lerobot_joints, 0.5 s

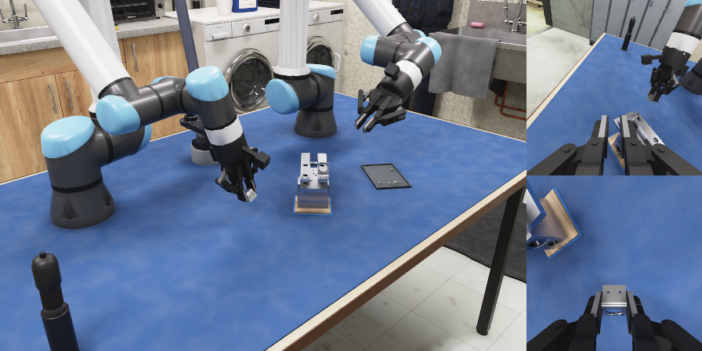R joints 12 -6 142 142 73 2, 359 -145 84, 3 31 -95, 20 -93 -30, 25. L joints -5 2 129 127 26 101, 495 109 220, 5 -90 -44, -96 -17 24, 13. Camera 1119 -760 592, -68 59 -44, 66 75 -1
{"right_j1.pos": 12.3, "right_j2.pos": -5.8, "right_j3.pos": 141.9, "right_j4.pos": 141.7, "right_j5.pos": 72.7, "right_j6.pos": 1.6, "right_grip.pos": 29, "left_j1.pos": -5.4, "left_j2.pos": 2.0, "left_j3.pos": 128.8, "left_j4.pos": 126.8, "left_j5.pos": 26.1, "left_j6.pos": 100.9, "left_grip.pos": 15}

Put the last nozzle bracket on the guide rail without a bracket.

{"right_j1.pos": 7.7, "right_j2.pos": -5.7, "right_j3.pos": 145.7, "right_j4.pos": 152.6, "right_j5.pos": 61.3, "right_j6.pos": 15.8, "right_grip.pos": 18, "left_j1.pos": 0.5, "left_j2.pos": 11.4, "left_j3.pos": 105.9, "left_j4.pos": 89.6, "left_j5.pos": 33.9, "left_j6.pos": 88.7, "left_grip.pos": 15}
